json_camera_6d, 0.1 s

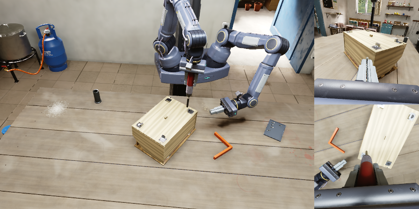R 158 -104 1091, -1 73 68, -97 -18 18, 32. L 303 41 1263, -95 29 -9, -26 -65 71, 2. Base. Camera 1033, 1 -74 -67
{"right": {"position": [0.158, -0.104, 1.091], "rotation": [-0.257, 0.655, -0.711, -0.966, -0.180, 0.184], "gripper": 0.032}, "left": {"position": [0.303, 0.041, 1.263], "rotation": [-0.148, -0.702, -0.697, -0.260, -0.652, 0.712], "gripper": 0.002}, "base": [0.000, 0.000, 0.000]}

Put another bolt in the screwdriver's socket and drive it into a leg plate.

{"right": {"position": [0.210, -0.111, 1.098], "rotation": [-0.257, 0.655, -0.710, -0.966, -0.181, 0.182], "gripper": 0.022}, "left": {"position": [0.303, 0.041, 1.263], "rotation": [-0.148, -0.702, -0.697, -0.261, -0.652, 0.712], "gripper": 0.000}, "base": [0.000, 0.000, 0.000]}
